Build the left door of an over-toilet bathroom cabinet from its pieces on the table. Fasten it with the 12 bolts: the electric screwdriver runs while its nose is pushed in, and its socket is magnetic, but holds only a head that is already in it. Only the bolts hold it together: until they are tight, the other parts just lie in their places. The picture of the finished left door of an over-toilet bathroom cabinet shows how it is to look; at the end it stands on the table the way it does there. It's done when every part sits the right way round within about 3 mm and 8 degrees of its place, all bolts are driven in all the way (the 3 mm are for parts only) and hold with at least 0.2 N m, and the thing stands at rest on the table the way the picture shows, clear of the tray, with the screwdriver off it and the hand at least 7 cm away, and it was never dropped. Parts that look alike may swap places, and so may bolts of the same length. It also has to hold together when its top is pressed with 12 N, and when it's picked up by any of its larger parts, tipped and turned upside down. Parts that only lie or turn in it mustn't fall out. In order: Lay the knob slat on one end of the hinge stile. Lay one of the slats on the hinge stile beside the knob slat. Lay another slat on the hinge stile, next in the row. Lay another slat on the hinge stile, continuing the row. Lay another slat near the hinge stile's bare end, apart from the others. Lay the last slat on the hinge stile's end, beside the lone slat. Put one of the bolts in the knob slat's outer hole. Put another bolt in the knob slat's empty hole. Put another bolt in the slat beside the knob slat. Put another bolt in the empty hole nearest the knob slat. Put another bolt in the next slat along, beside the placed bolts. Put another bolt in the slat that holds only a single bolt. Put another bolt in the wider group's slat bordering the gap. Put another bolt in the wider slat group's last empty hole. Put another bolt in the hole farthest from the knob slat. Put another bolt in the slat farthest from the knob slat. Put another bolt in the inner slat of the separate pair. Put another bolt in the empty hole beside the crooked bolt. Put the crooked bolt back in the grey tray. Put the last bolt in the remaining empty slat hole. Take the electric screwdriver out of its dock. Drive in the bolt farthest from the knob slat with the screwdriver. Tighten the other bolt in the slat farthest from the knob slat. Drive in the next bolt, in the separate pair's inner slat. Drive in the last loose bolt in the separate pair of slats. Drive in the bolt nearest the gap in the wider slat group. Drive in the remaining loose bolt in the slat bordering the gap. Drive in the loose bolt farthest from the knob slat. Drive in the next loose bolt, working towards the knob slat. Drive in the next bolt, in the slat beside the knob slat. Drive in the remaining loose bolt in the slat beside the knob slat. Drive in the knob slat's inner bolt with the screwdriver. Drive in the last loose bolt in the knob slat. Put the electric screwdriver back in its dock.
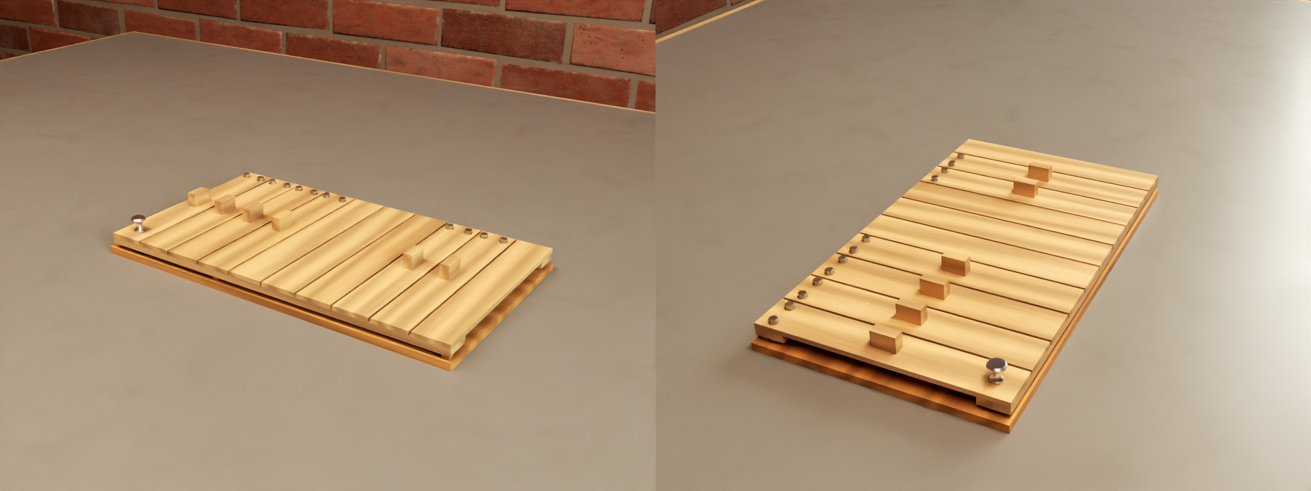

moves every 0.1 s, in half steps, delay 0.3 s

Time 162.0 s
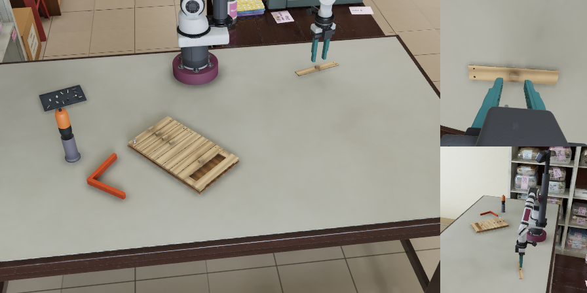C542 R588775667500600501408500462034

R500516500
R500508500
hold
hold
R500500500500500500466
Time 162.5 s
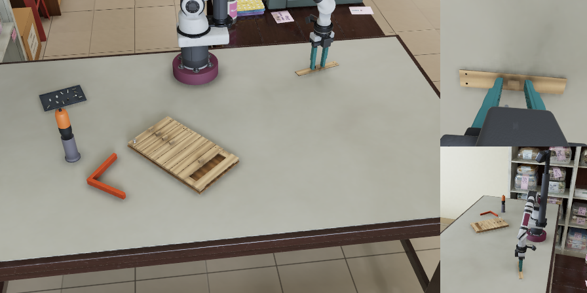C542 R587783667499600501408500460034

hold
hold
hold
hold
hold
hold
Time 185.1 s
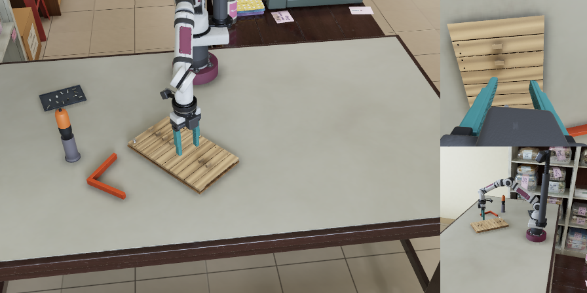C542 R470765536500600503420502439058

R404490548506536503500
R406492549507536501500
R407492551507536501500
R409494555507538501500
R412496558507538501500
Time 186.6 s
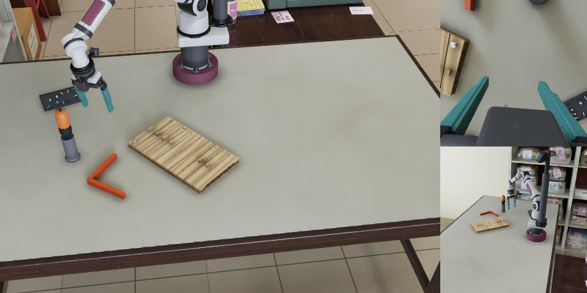C542 R397760580511598514407505537080

R422508573507538498500
R424510574506536500500
R428512575506536500500
R432514576506536500500
R435516579507534498500
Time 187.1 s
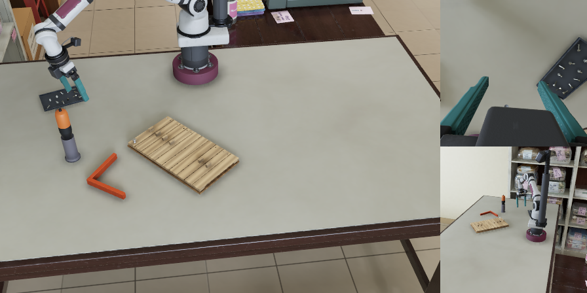C542 R377761599518597514426504567080

R445516569506528500500
R458516554504522501500
R473512535503514500500
R485510519503508500500
R493506507
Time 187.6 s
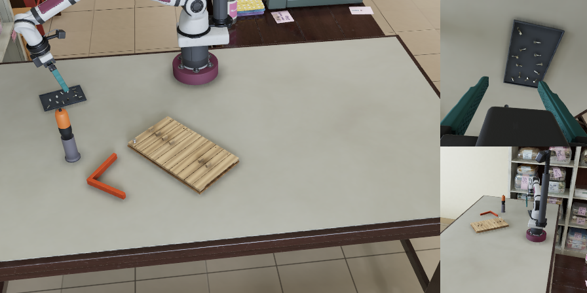C542 R360764618524596512450502587080

hold
hold
R500500500
hold
hold
hold
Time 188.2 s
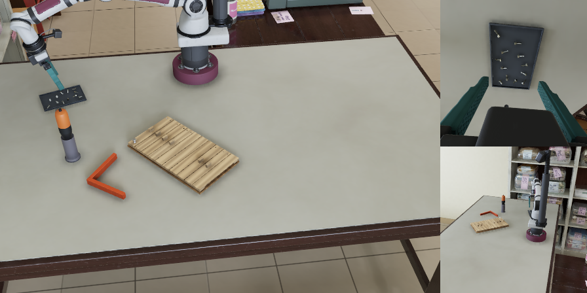C542 R356767624525596512457500590080

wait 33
R500500500500498500500
R499502499500490503500
R496506496503478506500
R494510492507460507500
R490512488512446508500
R488514486514438508500
R488514486519436506500
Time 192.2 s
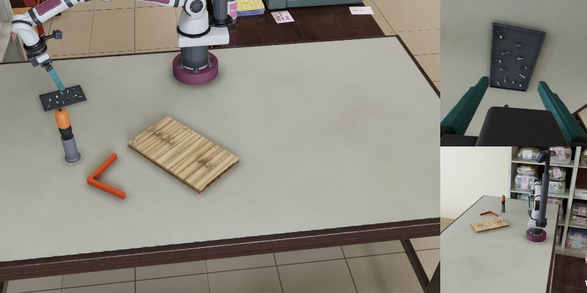C542 R356768623521597516447497584080

R488514486521434503500
R488514486523436502500
R488514486525438499500
R488514486528438496460
R488514486531440493460
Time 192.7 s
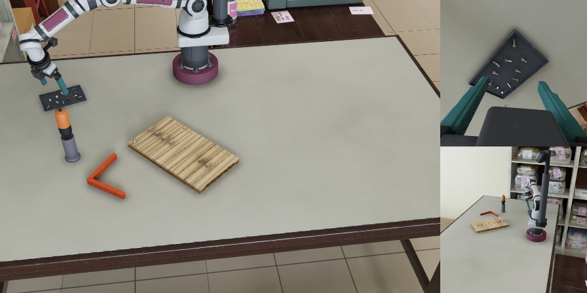C542 R352771619501593538409485539080

R488516486535442491460
R488514486536446490460
R490514488534450490463
R493512490527462492500
R495508493520476494500
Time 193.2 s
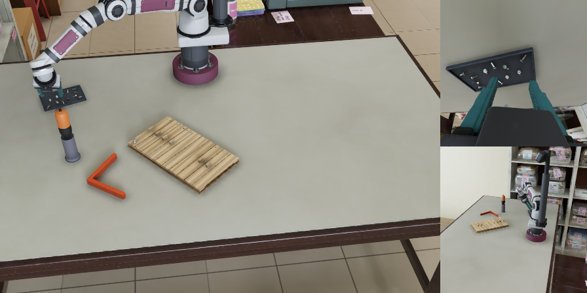C542 R349775615479579557403489481043

R496504496511488497500
hold
R500500500
hold
hold
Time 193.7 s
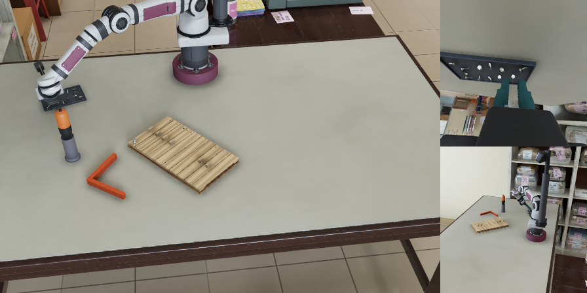C542 R348777613469570565410501456013

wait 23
R497504503500502500500
R495508509500504500500
R491512516499508501500
R490516520499512501500
R492514517499510499500
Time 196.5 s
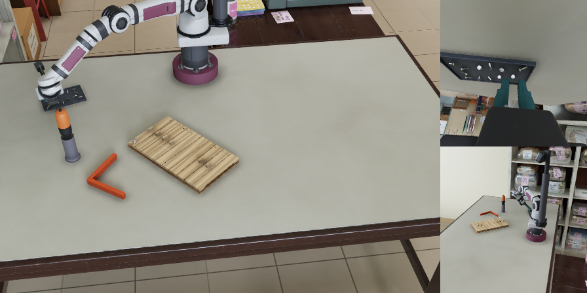C542 R347778614469570565410501456013

R496510513500506500500
R498506509
R497506503
R499506501
R499504501
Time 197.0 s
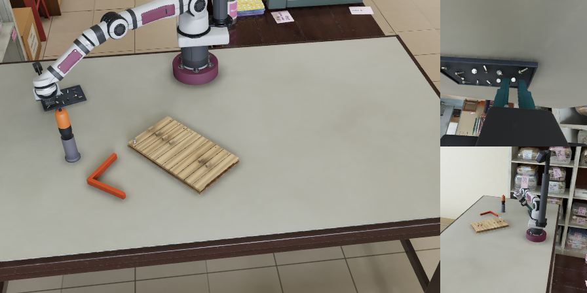C542 R346781618474570567407500464013

hold
hold
R499504501500500500487
hold
hold
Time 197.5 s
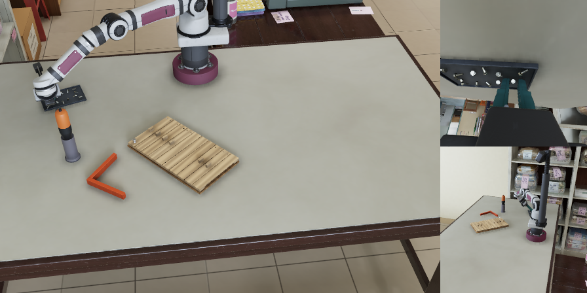C542 R345782618474570567407500464013

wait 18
R500502500
R501498501
R503488500
R511470497496506504500
R525458493492516512500
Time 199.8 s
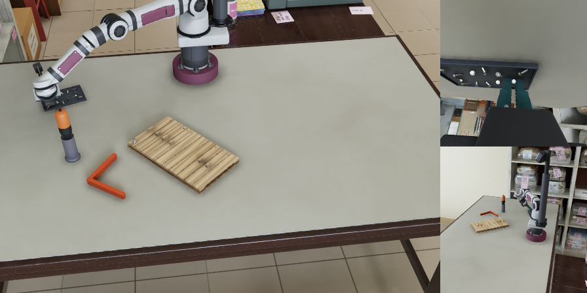C542 R345782619474570567407500464006

R545458490487528523500
R560462485484536532500
R576468480480544536500
R583472478476550541500
R590476476475554542500
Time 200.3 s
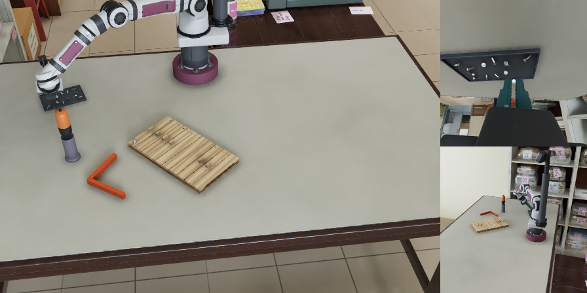C542 R350774617474571565404489474006

R591478475474556544500
R592482473474556544500
R595486473472556542500
R596488472472556542500
R598488470471556541500
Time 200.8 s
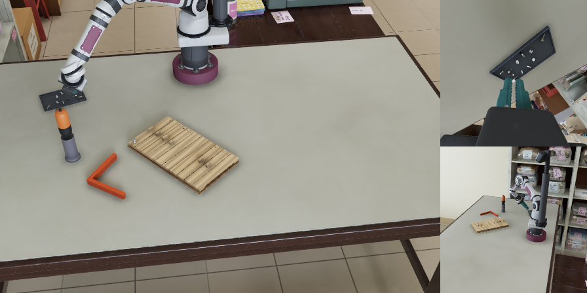C542 R372767611473575561415451522006

R601492470469556540500
R602496472469556540500
R604498473469556540500
R604500473468556538500
R603502470466556537500
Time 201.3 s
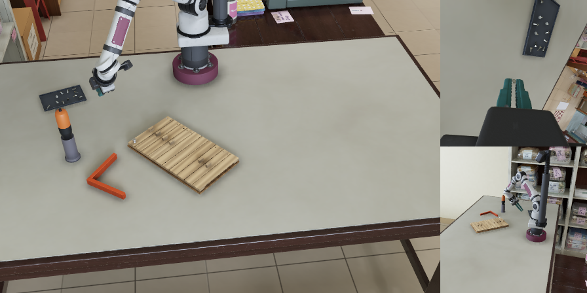C542 R398763604470579554462438569006

R605504469465554535500
R606508470466552534500
R606514470465550533500
R603524470464548530500
R595534473466544526500
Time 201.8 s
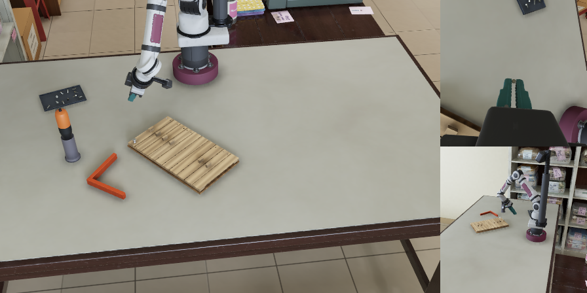C542 R426763596465582545523460589006

R570542480475532518500
R542544487483520509500
R520532494492510503500
R507518498
R501508499
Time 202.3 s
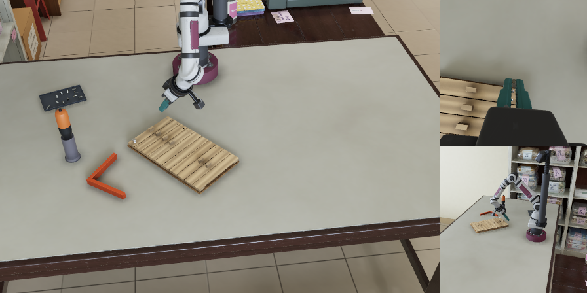C542 R450770589458583537562497578006

hold
hold
hold
hold
hold
hold
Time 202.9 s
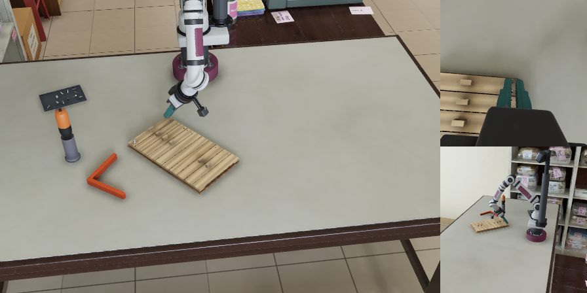C542 R453775589459584536566500575006

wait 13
R500502500
R499504499
R497504497499500501500
R499506499
R500506500499500501500
R500506500
hold
R499502499
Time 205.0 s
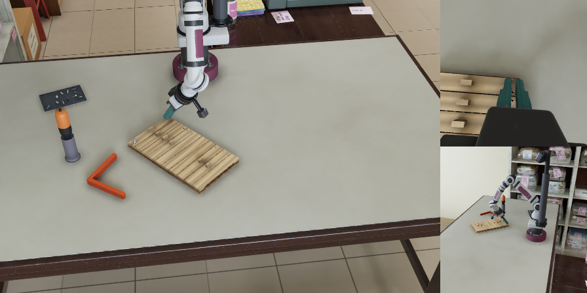C542 R453777588458584535566501575006

R497502500
R499502501
R499502501
hold
hold
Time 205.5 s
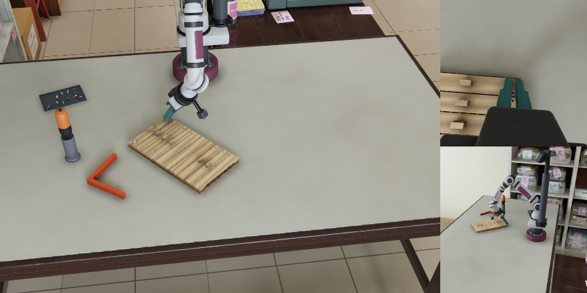C542 R452777588458584535566502575006

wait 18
R499500501500500500514
R499500501500500500504
hold
hold
hold
hold
hold
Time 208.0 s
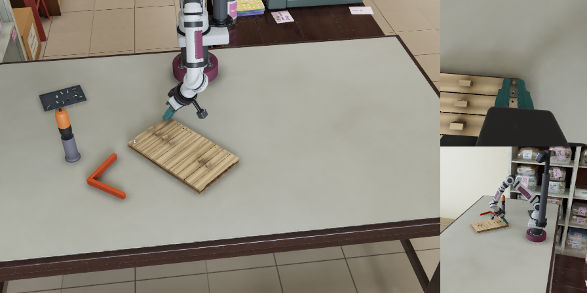C542 R452778588458584535566502575010

hold
hold
hold
hold
hold
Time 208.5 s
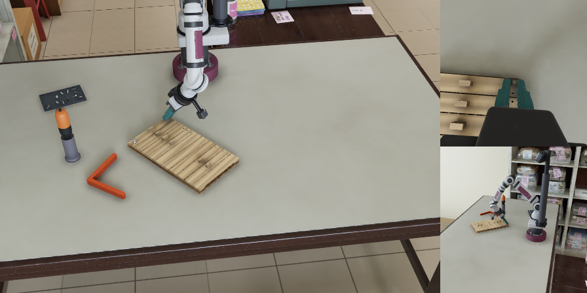C542 R452778588458584535566502575010

hold
hold
hold
hold
hold
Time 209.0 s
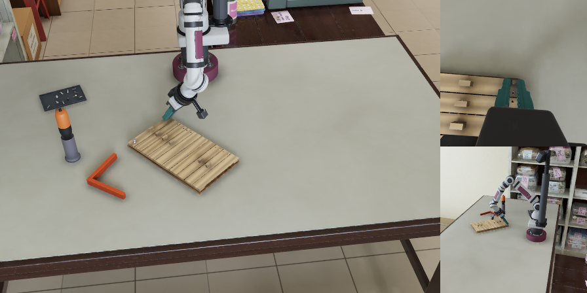C542 R452778588458584535566502575010

hold
hold
hold
hold
hold
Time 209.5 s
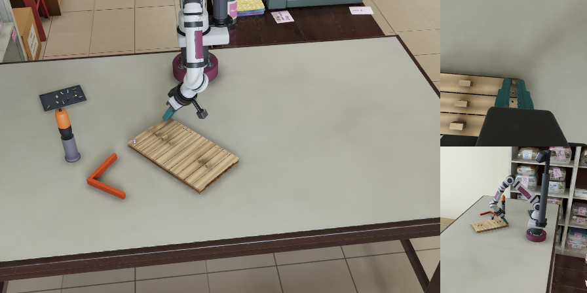C542 R452778588458584535566502575010

hold
hold
R503496497
R504490496
R504476493501496499500
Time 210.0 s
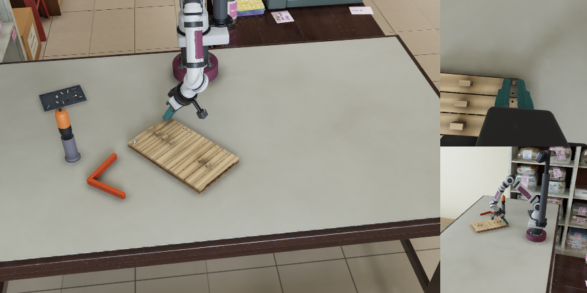C542 R452778588458584535566502575010

R500460492504492496500
R473454500516476488500
R441456511529460478503
R419468520537452472500
R408482527538448470500
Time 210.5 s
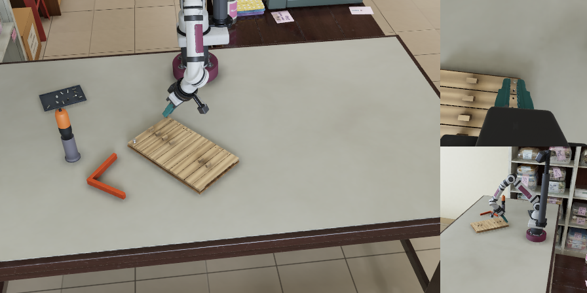C542 R452771587458584535562498579010

R405492530537446469500
R405496532535446467500
R406500531535448467500
R405504530534448466500
R406506531533446467500
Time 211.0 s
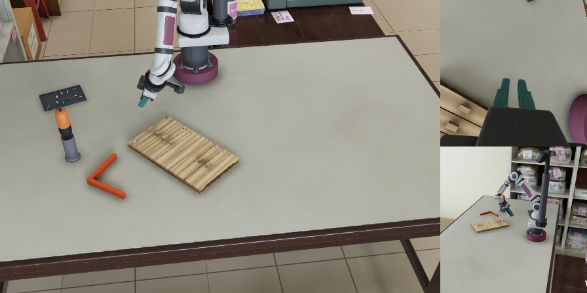C542 R429765593464583544515459590013

R406508531531446466500
R409508531532446465500
R411508529532446465500
R411508529531446463500
R412510531530446462500
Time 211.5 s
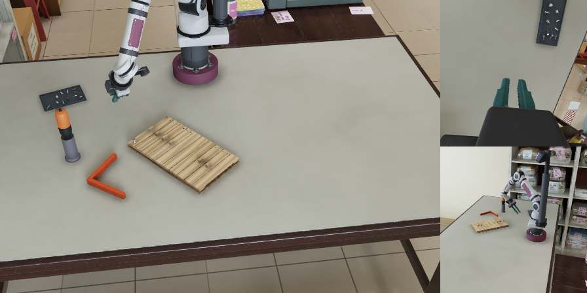C542 R404766601469580552458440568013

R412514531530446462500
R412516528530446462500
R413516529530448462500
R413516529528448461500
R416518529528448461500
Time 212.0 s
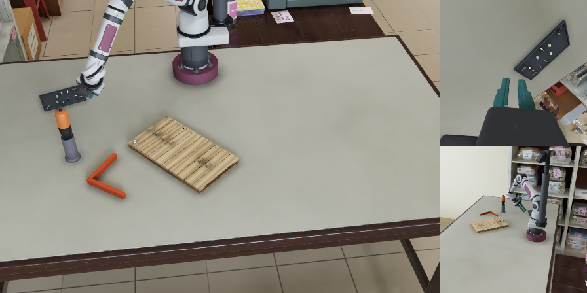C542 R381769609471576558415451520013

R419520529527448462500
R430522523523454466500
R443522518519464474500
R462518512512478484500
R482512505507488493500
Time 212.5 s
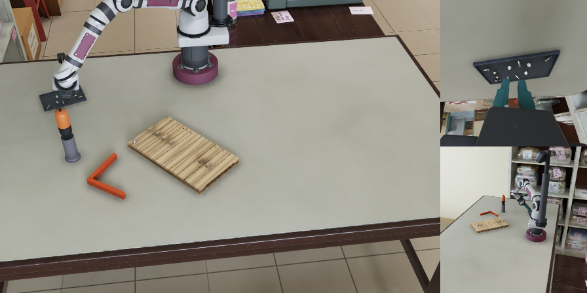C542 R359774617470572563406488470013

R493506502
R497504500
hold
hold
hold
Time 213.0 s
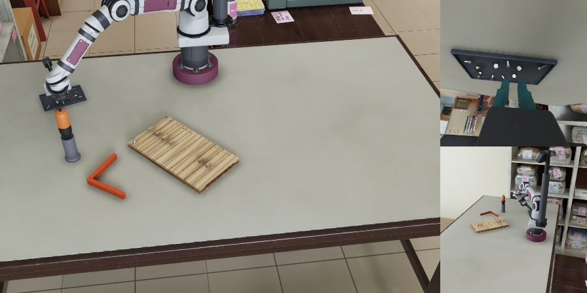C542 R353777619469570565410501456013

hold
hold
hold
hold
hold
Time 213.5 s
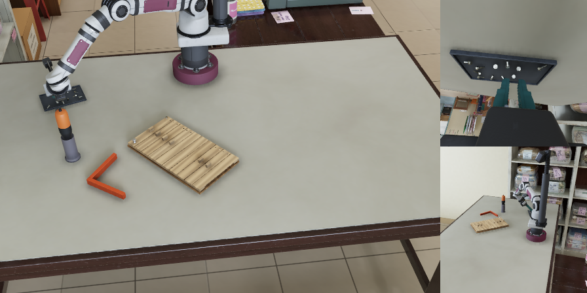C542 R353777619469570565410501456013

hold
hold
hold
hold
hold
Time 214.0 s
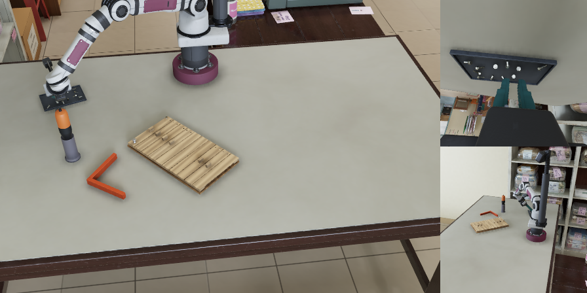C542 R353777619469570565410501456013

hold
hold
hold
hold
hold
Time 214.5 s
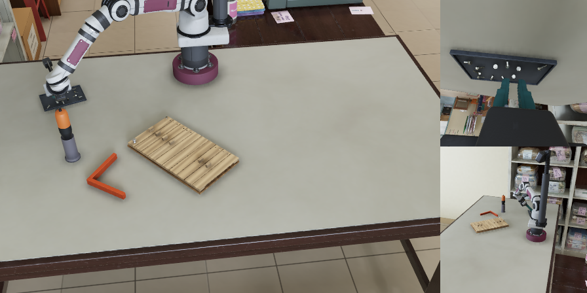C542 R353777619469570565410501456013

hold
hold
hold
hold
hold
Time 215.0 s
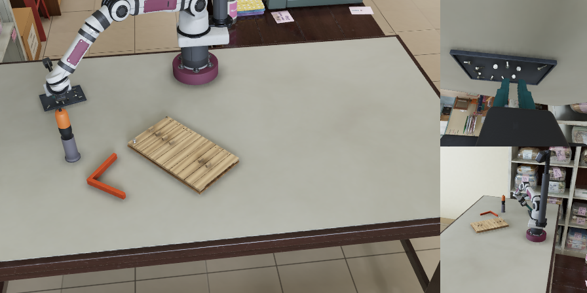C542 R353777619469570565410501456013

R500502503500498500500
R497506506
R495510512500496500500
R491514519500494500500
R491514519499494501500
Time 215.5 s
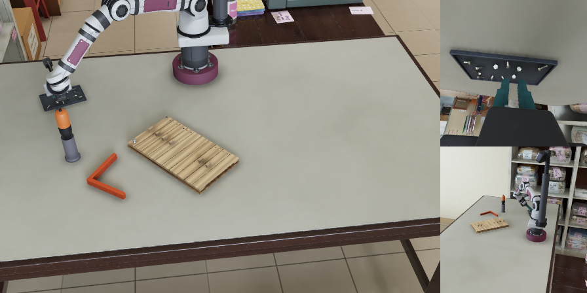C542 R353778619468570564411501455013

R493512513500494500500
R496508507
R496506504
R497506503
hold
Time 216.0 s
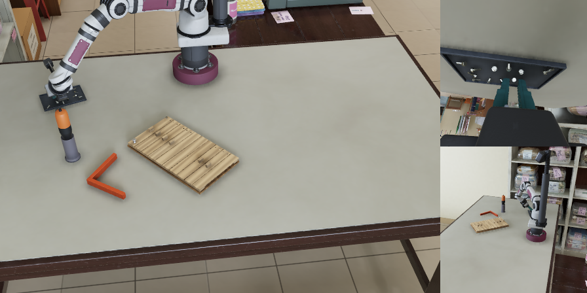C542 R351781623465570563413501451013

R501504501
R501504501500500500487
hold
R500504500499500499500
hold
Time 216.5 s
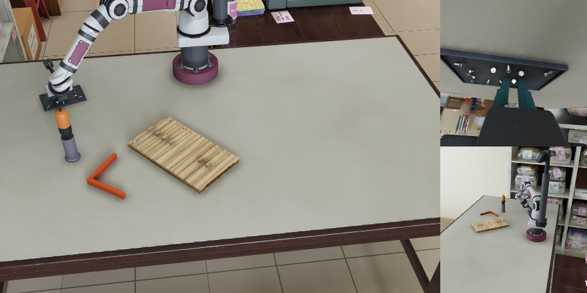C542 R350782623465570563413500451013

hold
hold
hold
hold
hold
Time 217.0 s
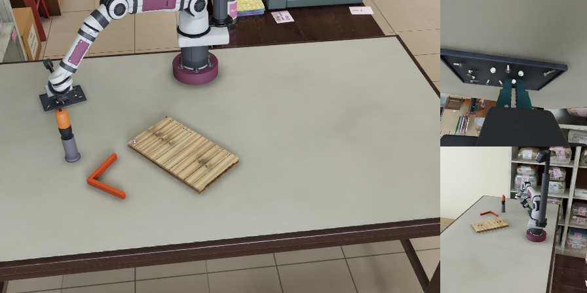C542 R350782623465570562413500451006

hold
hold
hold
hold
hold
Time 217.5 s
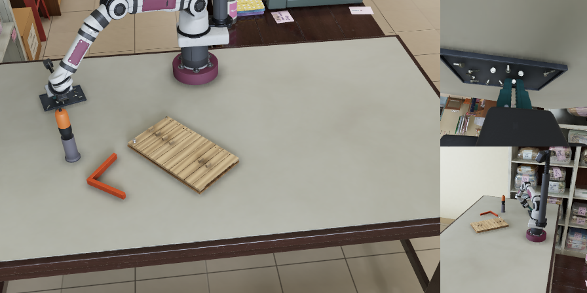C542 R350782623465570562413500451006

hold
hold
hold
hold
hold
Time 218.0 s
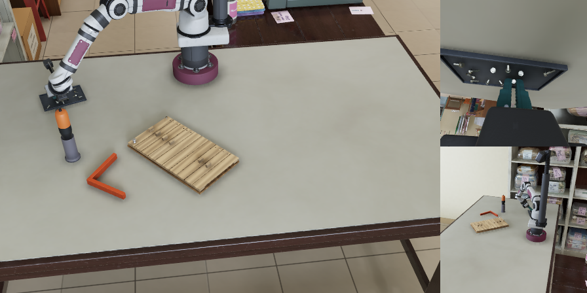C542 R350782623465570562413500451006

hold
hold
hold
R501502501
R500498503
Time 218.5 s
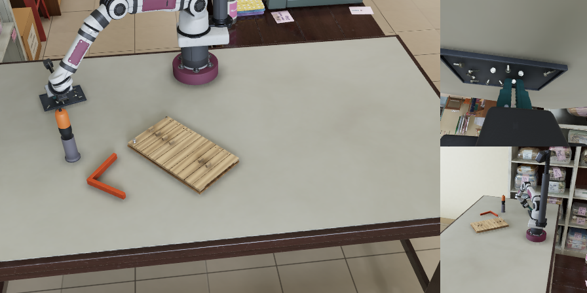C542 R350782623465570562413500451006

R501490501499502501500
R511472497497506506500
R525458490492514512500
R549454482483528525500
R571456473475540534500
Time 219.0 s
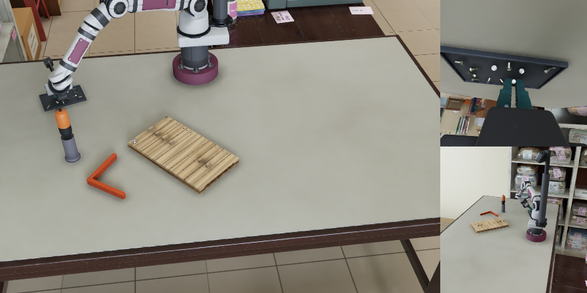C542 R351780623465570562412499452006

R584464468470546538500
R588472469469550540500
R589476468466550540500
R591480466465550538500
R593484466463550537500
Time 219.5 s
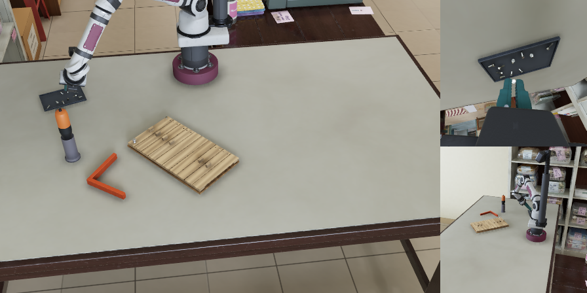C542 R367769617463573558407466483006

R593486466463550537500
R596490466462552536500
R598492465460550534500
R598494465462548533500
R598494465460548531500
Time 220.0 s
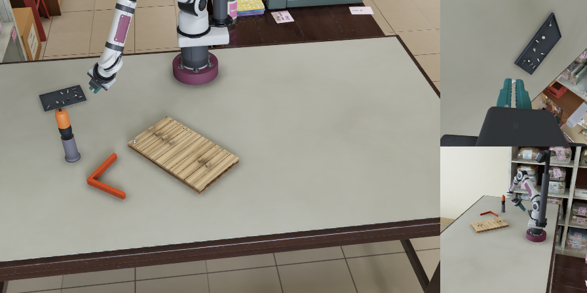C542 R391764608459576550430439537006

R598498465457548529500
R598500465457546526500
R599502466459544524500
R600506465457544523500
R599510463456544522500
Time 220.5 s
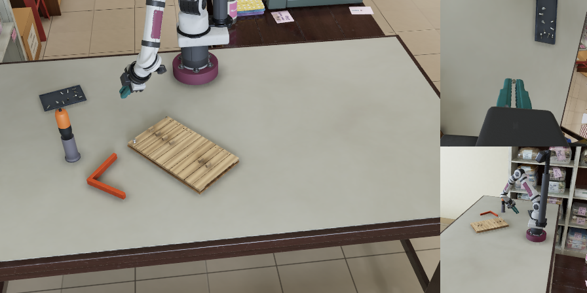C542 R417762599454580539476446581006

R598516465456542519500
R595526468457540515500
R585534469461536510500
R563542476472526507500
R538542486483516504500
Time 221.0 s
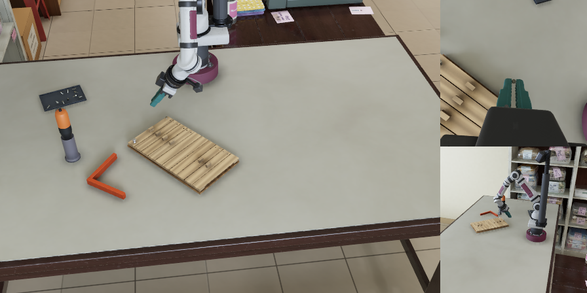C542 R444765590449582526519482596006

R517532494
R507518498
R503508500499500499500
R500502500
hold
